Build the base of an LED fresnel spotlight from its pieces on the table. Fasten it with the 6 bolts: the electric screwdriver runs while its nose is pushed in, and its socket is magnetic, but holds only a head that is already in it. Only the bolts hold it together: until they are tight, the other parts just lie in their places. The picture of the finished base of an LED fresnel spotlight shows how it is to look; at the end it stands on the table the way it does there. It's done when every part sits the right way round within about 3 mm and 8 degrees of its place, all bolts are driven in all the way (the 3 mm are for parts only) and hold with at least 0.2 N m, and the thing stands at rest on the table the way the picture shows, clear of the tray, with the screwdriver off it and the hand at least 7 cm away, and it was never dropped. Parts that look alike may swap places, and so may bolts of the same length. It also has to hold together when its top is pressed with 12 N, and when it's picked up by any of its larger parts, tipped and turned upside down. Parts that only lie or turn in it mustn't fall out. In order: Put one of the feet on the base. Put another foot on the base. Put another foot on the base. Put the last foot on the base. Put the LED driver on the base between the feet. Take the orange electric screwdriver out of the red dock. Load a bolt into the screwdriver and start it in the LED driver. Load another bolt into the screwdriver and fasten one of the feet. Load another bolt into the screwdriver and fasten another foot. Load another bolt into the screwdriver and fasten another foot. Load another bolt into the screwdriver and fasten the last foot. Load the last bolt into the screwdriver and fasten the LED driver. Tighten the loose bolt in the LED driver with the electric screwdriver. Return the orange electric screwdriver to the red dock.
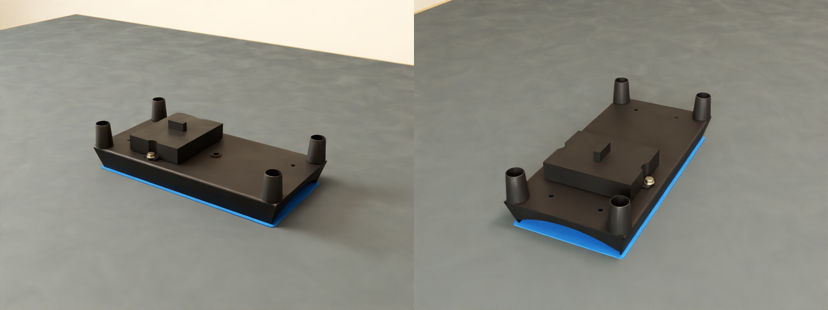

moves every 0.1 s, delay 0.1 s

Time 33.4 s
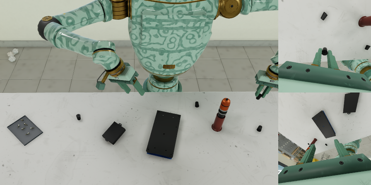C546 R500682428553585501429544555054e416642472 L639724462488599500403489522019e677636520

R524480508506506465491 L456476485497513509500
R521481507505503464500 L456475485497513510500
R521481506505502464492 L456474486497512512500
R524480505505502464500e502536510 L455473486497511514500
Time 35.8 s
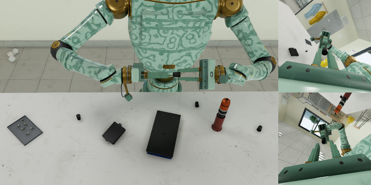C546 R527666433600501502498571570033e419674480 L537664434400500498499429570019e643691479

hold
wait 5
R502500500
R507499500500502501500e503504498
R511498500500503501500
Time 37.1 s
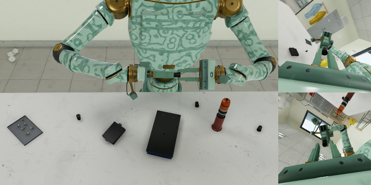C546 R533666433600503498500571570033e421676478 L538665434400500498499429570019e643692479

R509499501
R507499500
R504500500
hold
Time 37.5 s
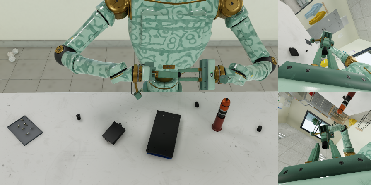C546 R537665433600503497500571570033e423676475 L538665434400500498499429570019e643692479

hold
R500499501500500500467
hold
hold
hold
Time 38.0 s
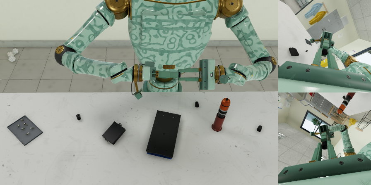C546 R537665433600503497500571570018e424676475 L538665434400500498499429570019e643691479

hold
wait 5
L500499500500500501526
hold
hold
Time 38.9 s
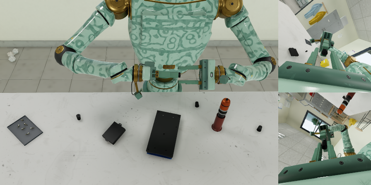C546 R537665433600503497500571570018e424676475 L538665434400500498499429570045e643692479

hold
L500497498
L500492492
L498487486
L495483482
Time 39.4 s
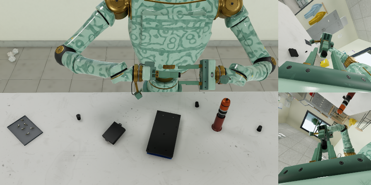C546 R537665433600503497500571570018e424676475 L538663432400500498499429570045e642691478

L490484481
L486489481
L482492483
L479494487
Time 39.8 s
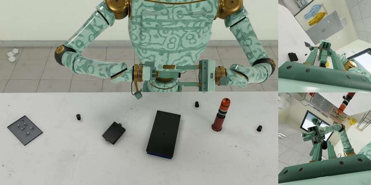C546 R537665433600503497500571570018e423676475 L533657424400499499500429570045e636687469

L479496492
L483497497
L490498500
hold
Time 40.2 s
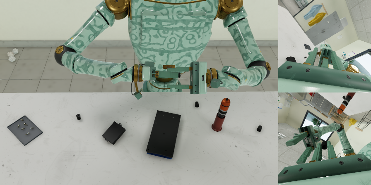C546 R537665433600503497500571570018e424676475 L525655420400499499500429570045e629686463

R500500500
hold
hold
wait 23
R498500501499500501500 L502500500
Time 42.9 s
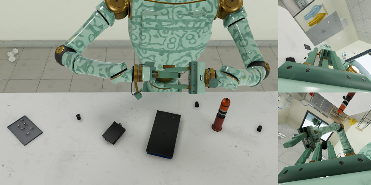C546 R537665433600503497500571570018e424676475 L524655420400499498499429570045e628686463

R491501502499500502500 L510500500
R486505503499500506500 L520500501500500499500
R489516506497499517500 L533502502500500495500
R495527508495498528500 L542506502501500491500
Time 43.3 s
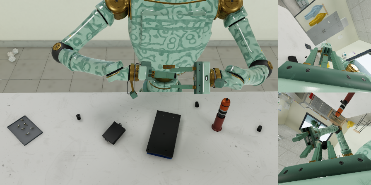C546 R533668433599510497495572569018e421674477 L530655420400501498498429570045e632686465

R501533508494497533500 L547512502502500482500
R506534507495497534500 L546519504503500473503
R508533507494496535500 L543522506504500467500
R508532507493494535500 L540523506505499465495
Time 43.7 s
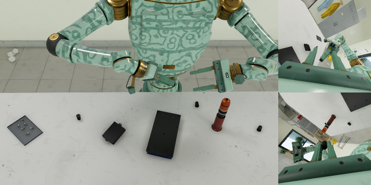C546 R534682437583556499457566562017e421658468 L550662421405532498475431567048e648674469

R508533507493491533500 L538523505505497464500
R509534508492488531500 L538524505506495464500
R509534509490483528500 L541524506507493465500
R509533509490479525500 L544524508508490466500
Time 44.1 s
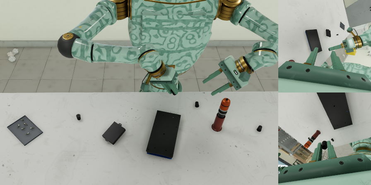C546 R538697440548588500421543544017e438647453 L566673423434575499439447559043e655656468

R511533509491474521500 L547526510508485468500
R513531508492471516500 L548527510508482471503
R513529508493470512500 L548525509507479475500
R512530508494468510500 L548523509506477478494
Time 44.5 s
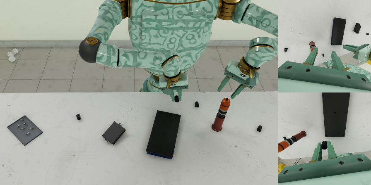C546 R543712443520598500402520502017e458645444 L586685427474597499410476535046e658646470

R513531508495468509500 L542520509504478483500
R512533507496470508500 L535517507502481487500
R510533506498477506500e523525503 L525512505501486491500
R506530504499485504500 L514507503501491495500
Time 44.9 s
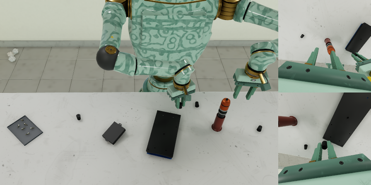C546 R549727446506600500410505457017e473653442 L603693430496600500400496505040e662643475

R502523502499492502500 L506503502
R500515501 L502501501500499499500
R500506500
hold
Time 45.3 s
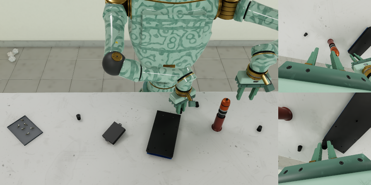C546 R550736447503600500415503447017e478661444 L606695431500600500400500499040e663643476

hold
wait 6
R500501501
R500506500500500501500
R500513500500500502500
